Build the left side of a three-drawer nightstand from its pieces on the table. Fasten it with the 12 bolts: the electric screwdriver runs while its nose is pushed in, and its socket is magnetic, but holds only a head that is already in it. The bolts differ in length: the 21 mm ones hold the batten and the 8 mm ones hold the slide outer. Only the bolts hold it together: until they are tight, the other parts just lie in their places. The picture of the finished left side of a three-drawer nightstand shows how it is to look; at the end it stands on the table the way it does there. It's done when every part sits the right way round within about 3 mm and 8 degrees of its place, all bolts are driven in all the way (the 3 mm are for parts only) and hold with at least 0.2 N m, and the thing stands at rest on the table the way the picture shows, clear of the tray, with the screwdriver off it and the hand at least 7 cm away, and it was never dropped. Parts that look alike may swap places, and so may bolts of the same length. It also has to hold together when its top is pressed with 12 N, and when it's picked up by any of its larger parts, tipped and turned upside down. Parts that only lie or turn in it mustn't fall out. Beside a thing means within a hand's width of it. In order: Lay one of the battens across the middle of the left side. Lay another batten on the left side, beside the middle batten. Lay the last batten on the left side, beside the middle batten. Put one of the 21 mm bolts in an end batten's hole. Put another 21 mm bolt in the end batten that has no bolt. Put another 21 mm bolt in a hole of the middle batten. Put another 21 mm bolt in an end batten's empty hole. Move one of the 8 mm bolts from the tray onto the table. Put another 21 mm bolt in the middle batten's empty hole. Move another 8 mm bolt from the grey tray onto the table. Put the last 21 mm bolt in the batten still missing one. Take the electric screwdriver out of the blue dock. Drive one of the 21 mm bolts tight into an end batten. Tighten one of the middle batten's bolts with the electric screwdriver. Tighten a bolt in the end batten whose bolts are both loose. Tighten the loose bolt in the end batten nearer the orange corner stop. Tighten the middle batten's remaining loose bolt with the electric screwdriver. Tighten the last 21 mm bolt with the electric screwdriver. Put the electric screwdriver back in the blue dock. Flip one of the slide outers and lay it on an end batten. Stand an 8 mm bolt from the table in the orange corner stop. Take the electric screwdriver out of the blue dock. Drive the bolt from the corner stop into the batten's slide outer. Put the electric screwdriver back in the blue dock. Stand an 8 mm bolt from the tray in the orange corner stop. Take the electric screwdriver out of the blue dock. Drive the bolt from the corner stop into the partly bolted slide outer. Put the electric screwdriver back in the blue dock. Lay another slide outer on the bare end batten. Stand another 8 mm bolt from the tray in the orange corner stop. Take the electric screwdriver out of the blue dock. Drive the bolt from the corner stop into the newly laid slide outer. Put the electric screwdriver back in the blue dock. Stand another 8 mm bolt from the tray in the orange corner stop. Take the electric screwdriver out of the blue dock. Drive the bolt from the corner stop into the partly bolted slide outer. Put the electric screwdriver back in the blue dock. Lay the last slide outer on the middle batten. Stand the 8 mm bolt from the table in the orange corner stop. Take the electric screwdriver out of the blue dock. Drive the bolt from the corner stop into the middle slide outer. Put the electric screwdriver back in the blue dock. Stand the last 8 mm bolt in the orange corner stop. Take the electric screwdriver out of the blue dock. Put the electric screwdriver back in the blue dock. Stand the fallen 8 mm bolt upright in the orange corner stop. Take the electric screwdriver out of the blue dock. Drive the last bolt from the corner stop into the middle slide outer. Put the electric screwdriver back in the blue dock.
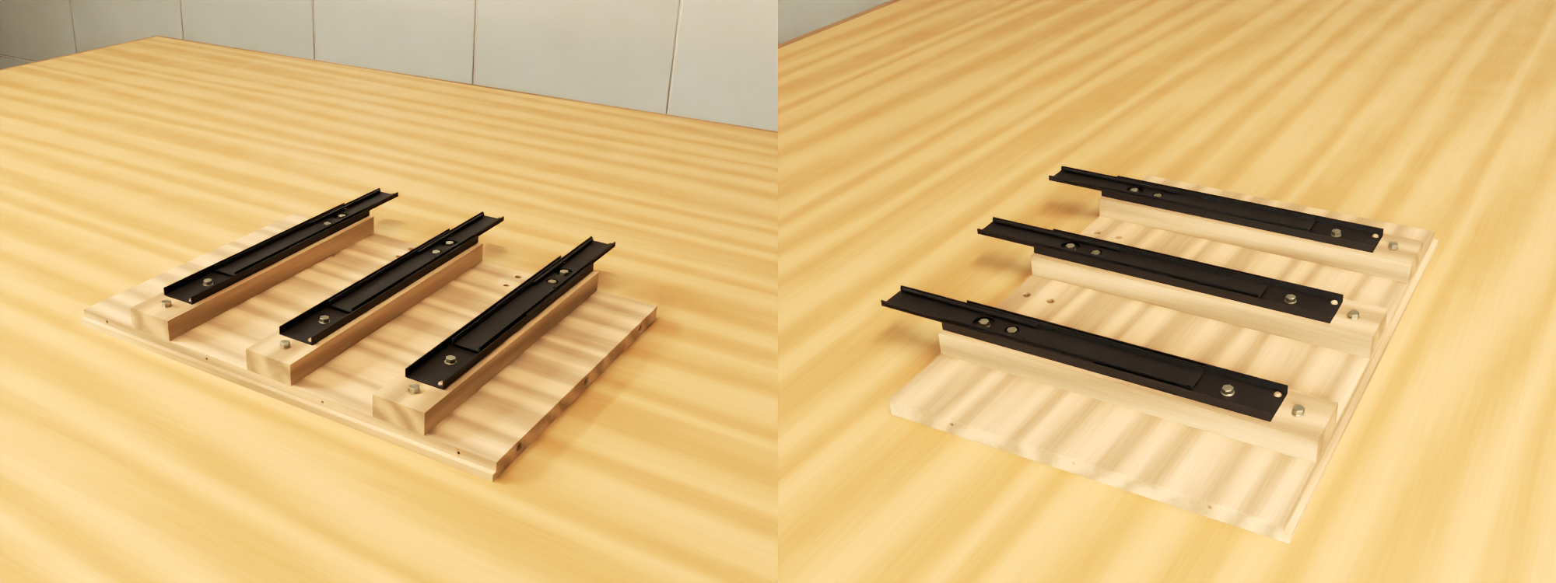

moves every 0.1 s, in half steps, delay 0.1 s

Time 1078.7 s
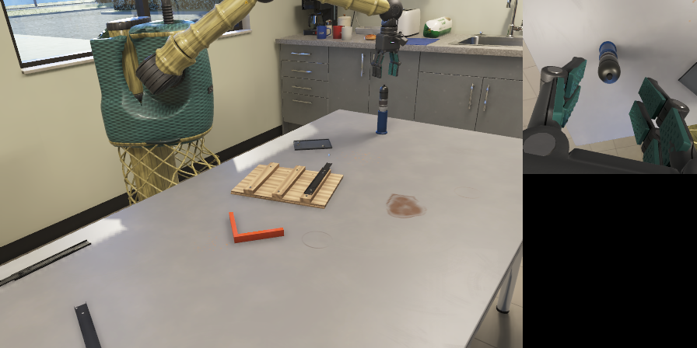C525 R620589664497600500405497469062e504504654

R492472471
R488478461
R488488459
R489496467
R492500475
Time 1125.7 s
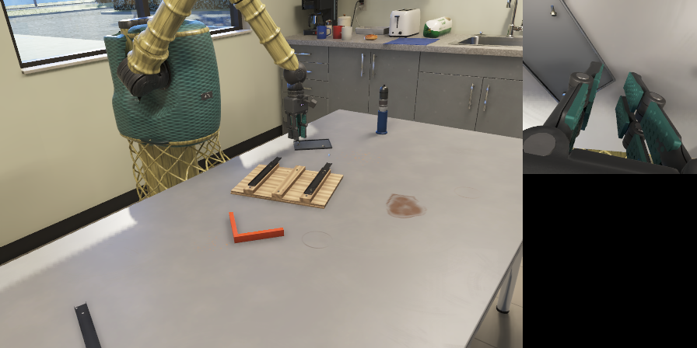C525 R530638634501600497427498432028e461485616

R525522547502476498500e531522522
R517518532500482498500
R511514523500488498500
R508508513500492500500
R503504504
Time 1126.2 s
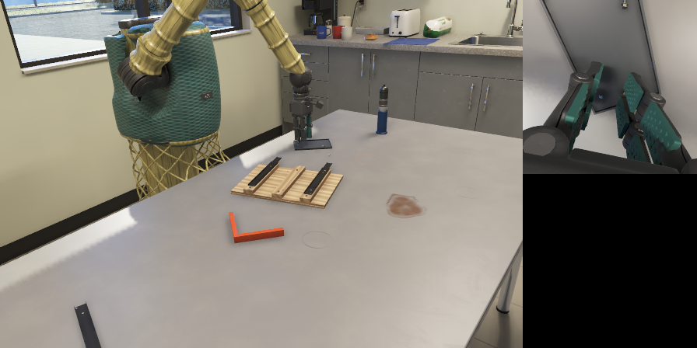C525 R535644644502600497441499420028e468489620

hold
hold
hold
hold
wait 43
R500500500500500500491
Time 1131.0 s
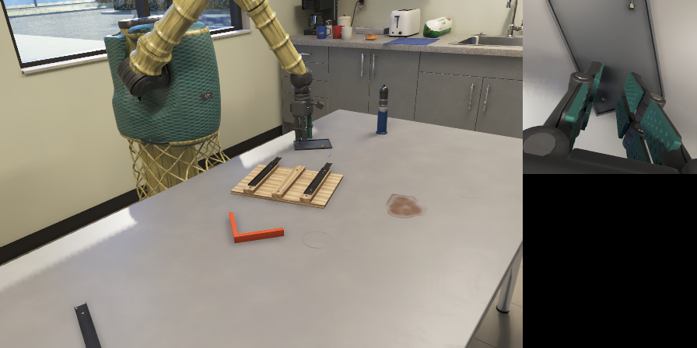C525 R535644644502600497441499419028e468489620

R500502500
R502506500500500498486
R502508500500498498500
R502508502
R502508502
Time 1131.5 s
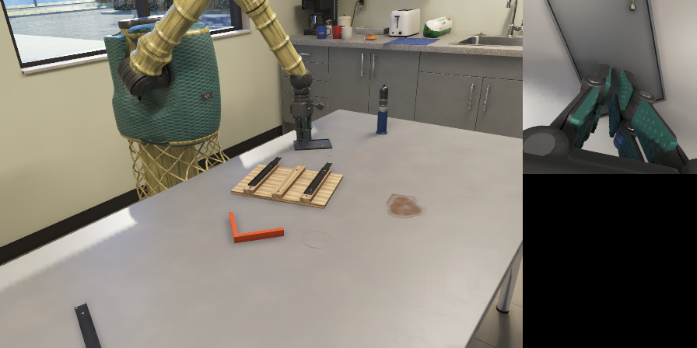C525 R536646644503600497442499419011e469490620

R500510500
R500510500
R500508500
R500506500
R500504500
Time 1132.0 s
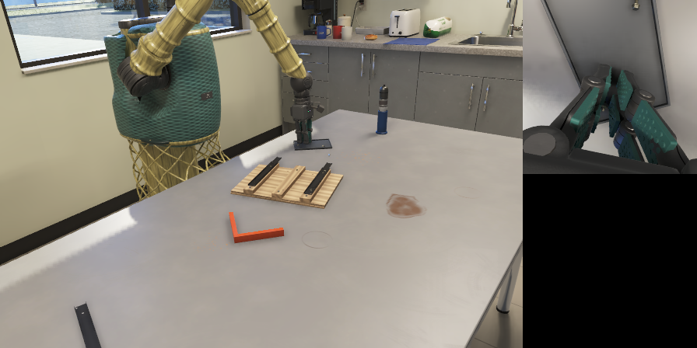C525 R536648644503600497442500419011e470492621

R498502500
R498502500
R498502500
R500504500
R500504500
R500500500
